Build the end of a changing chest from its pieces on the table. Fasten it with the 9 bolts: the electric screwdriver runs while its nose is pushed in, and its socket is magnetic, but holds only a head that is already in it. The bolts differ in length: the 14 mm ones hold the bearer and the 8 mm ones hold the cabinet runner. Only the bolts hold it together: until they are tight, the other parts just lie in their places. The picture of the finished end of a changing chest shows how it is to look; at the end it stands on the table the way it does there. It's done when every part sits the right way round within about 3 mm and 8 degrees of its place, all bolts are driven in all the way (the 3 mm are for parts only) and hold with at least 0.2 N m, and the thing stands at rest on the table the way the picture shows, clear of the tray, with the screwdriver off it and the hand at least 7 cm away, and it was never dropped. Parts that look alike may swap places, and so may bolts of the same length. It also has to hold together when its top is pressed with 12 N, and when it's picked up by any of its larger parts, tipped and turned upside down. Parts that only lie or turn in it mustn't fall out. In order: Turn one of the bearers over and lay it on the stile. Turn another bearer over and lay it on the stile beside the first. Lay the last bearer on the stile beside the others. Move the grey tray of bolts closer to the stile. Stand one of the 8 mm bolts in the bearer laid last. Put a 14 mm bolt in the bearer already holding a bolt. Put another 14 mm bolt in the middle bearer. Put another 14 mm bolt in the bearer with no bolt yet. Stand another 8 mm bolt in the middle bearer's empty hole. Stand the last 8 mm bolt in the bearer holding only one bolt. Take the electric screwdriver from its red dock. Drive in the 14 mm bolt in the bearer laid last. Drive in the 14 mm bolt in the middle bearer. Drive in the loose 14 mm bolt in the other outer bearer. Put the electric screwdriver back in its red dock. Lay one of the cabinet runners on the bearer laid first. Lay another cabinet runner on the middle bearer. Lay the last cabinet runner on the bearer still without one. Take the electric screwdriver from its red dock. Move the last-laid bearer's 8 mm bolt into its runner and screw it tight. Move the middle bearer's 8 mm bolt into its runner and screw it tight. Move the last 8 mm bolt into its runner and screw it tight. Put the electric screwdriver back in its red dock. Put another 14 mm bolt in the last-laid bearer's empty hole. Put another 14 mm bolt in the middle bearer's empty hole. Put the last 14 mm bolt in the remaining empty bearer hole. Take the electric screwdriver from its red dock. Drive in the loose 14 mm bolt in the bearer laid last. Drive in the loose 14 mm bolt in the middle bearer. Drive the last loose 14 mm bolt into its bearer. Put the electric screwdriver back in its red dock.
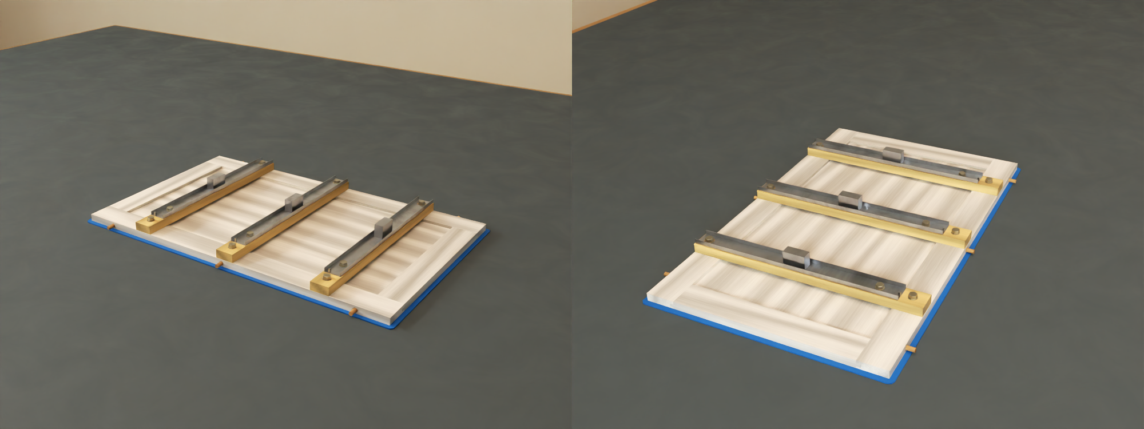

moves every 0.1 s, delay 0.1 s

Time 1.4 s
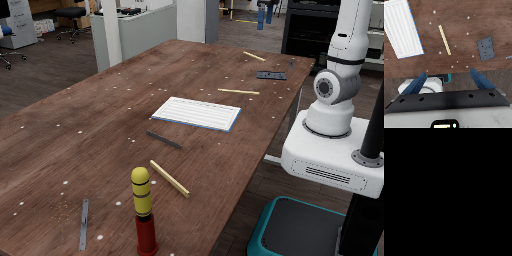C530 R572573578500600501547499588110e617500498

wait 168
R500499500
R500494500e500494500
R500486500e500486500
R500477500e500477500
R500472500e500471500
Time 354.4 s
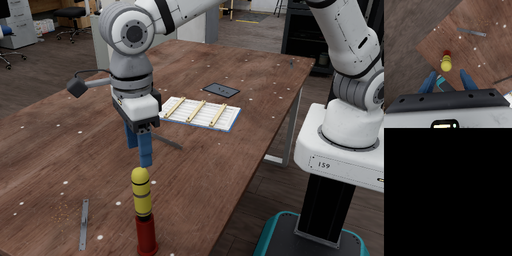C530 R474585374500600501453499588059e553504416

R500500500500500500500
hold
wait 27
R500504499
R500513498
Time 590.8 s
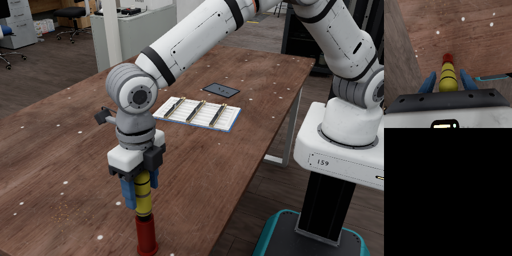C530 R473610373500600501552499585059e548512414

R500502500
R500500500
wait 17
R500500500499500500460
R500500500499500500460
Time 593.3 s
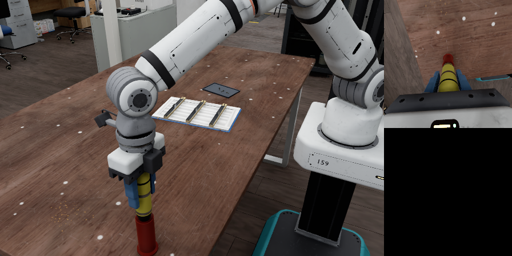C530 R473610372500600500552500585036e547512414

R500500500
hold
hold
R500492500
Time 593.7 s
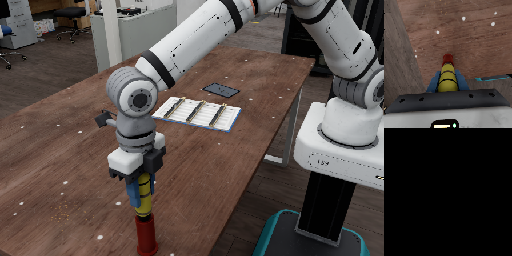C530 R473610373500600500552500585034e547512414

R500482500
R501469500
R502460500
R502457500
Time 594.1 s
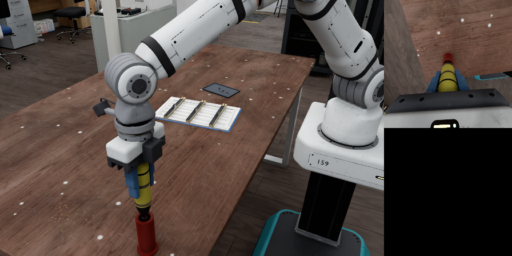C530 R473602373500600500552500585034e549510415

R501458501
R501463504
R500468507500501500500
R502477521500504500500
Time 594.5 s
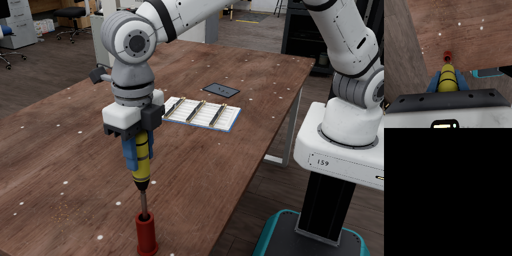C530 R474587373500600500552500585034e553506417

R503485538500506500500
R505490551500508500500
R506493555500509500500
R507496555500510499500
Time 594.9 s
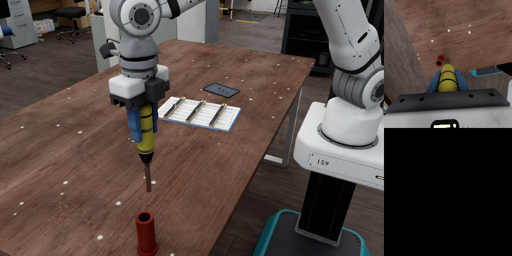C530 R475581389500600500560500580034e557500424

R507497556500510500500
R506497556501510500500
R506497556501510500500
R505499556500511499500
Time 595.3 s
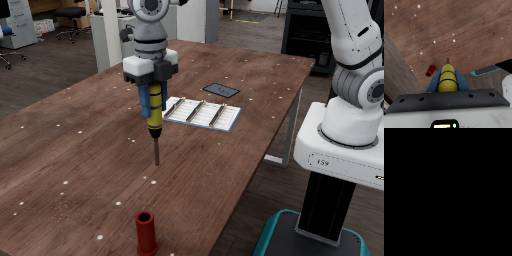C530 R478580412500600500571500571034e563493435

R505500558500511500500
R506500557500512500500
R506499554501512500500
R506500554501512500500
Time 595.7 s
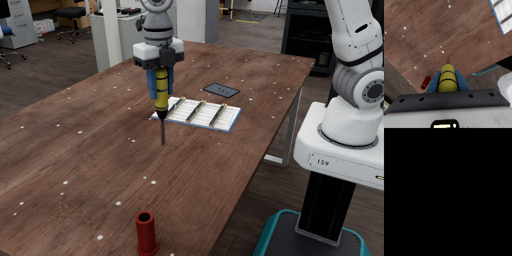C530 R480581432500600499580500560034e567490444

R506502555501512500500
R506503556500512500500
R504503555500512500500
R504503554500512500500
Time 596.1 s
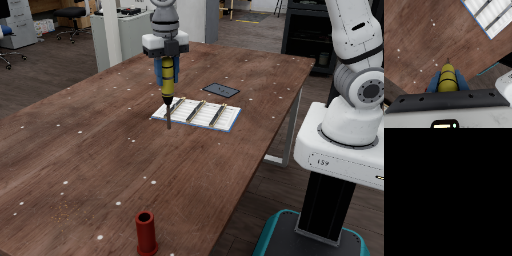C530 R482582458500600499590500544034e569489452

R505503554500512500500
R505504554501512500500
R504504555501512500500
R505505555500512500500
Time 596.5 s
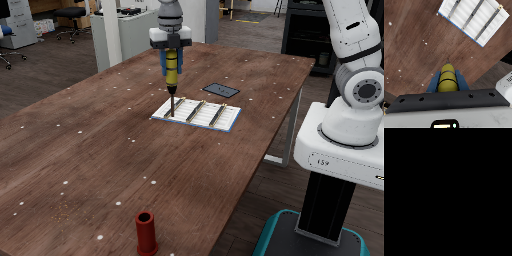C530 R484584480500600500596500528034e568490459

R506505556500512500500
R506509556500512500500
R505512556501511500500
R505517555501510500500
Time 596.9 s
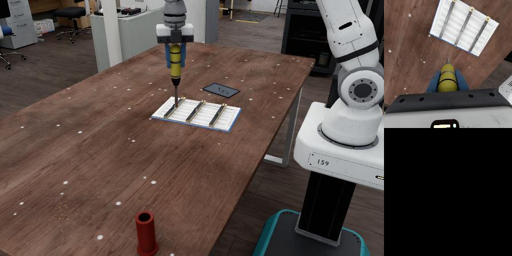C530 R486587503500600499599500511034e566492468

R506519552501510500500
R505521544500509500500
R504522536500507500500
R503520524500504500500
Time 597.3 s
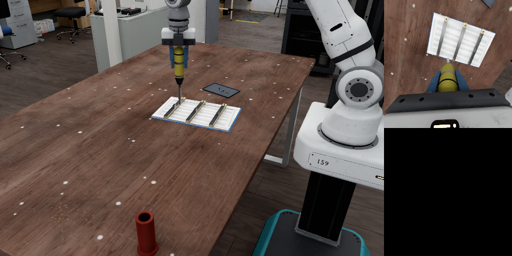C530 R488596523500600499600500498034e562498479

R501516512501502500500
R500509503
hold
hold
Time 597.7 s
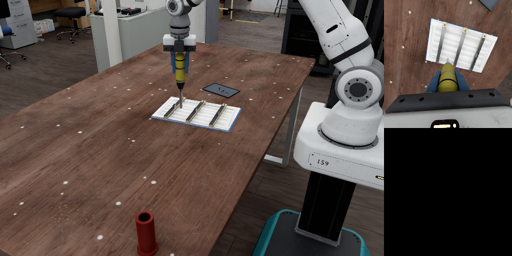C530 R489602528500600500600500495034e559501483

R500499500
hold
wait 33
R500497503
R501492511
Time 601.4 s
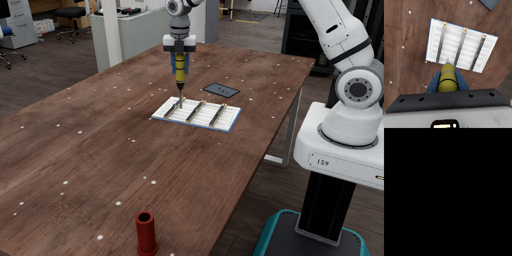C530 R489602528500600500600500495034e559501483

R502490523499501500500
R502493537
R502498548
R502502554
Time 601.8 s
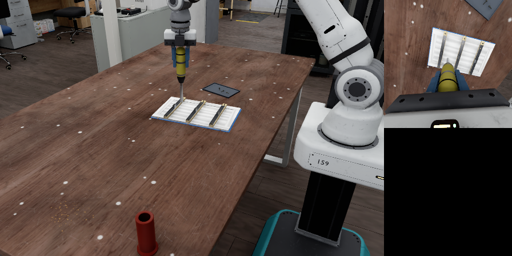C530 R489599539500600499600500494034e559504488

R503505552
R502508545
R502510534
R501511521
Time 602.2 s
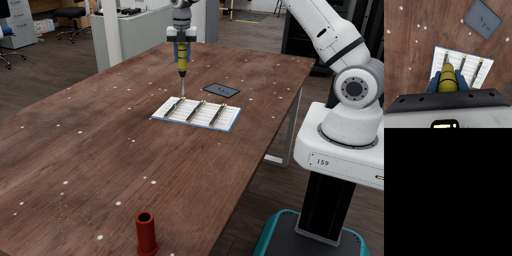C530 R490602559500600499600500494034e556513499

R500510511500499500500
R499505504
R500501501500500500500
hold
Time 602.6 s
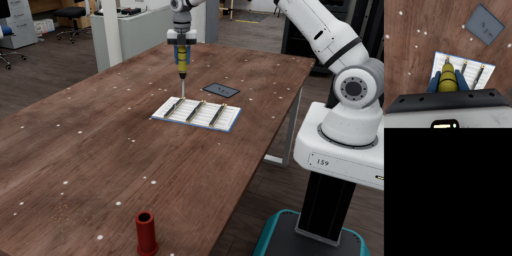C530 R490606563501600499600499495034e554518504

hold
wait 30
R500500500
R499501501
R499502501
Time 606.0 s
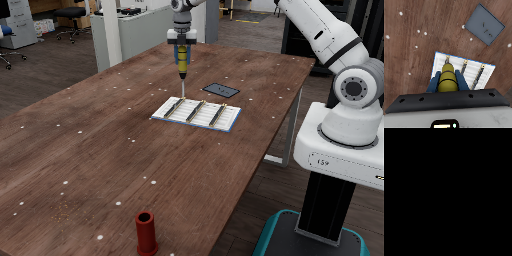C530 R490606563500600499600500495034e555518504

R499501501
R500500500
R500500500
hold
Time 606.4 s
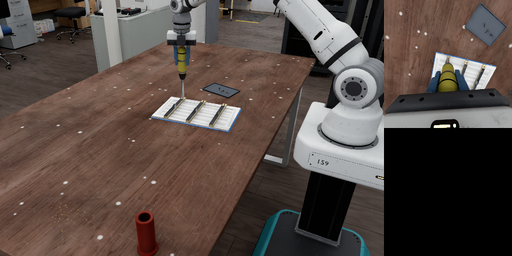C530 R490607564500600499600500495034e554518504

hold
R501499500
R501500500
R501501500
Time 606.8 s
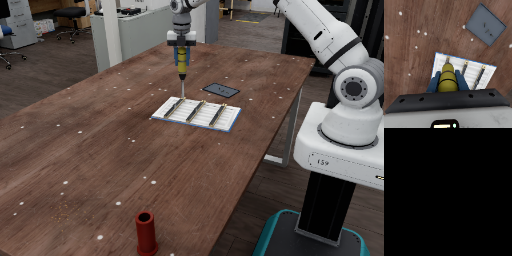C530 R490607564500600499600499495034e554518504

R500502499
R500504499
hold
R500505500
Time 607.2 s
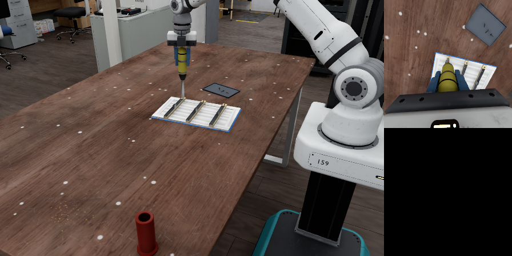C530 R490608564500600499600500495034e554518504

hold
R499505500
hold
hold
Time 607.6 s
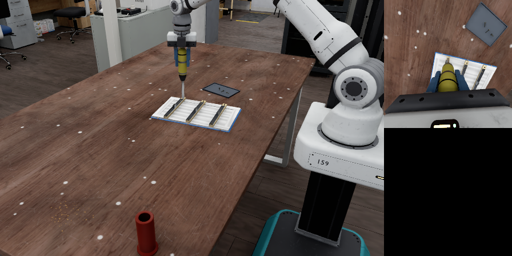C530 R490608564501600499600499495034e554519505

hold
hold
hold
R499502500
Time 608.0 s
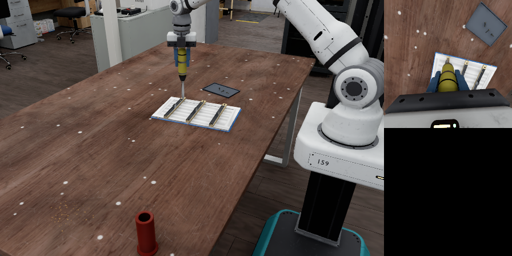C530 R490608564501600499600499495034e554519505

R500500501
R500500501
R500500501
hold
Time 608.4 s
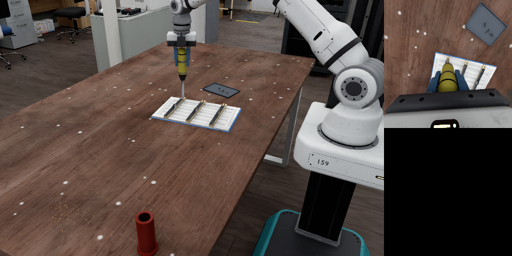C530 R490608564501600498600499495034e554519505

hold
R500500500
hold
hold
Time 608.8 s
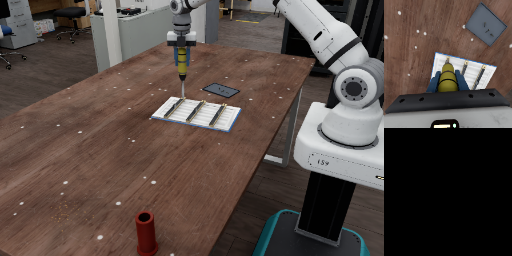C530 R490608564501600498600499495034e554519505

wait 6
R500499501
hold
hold
hold
hold
hold
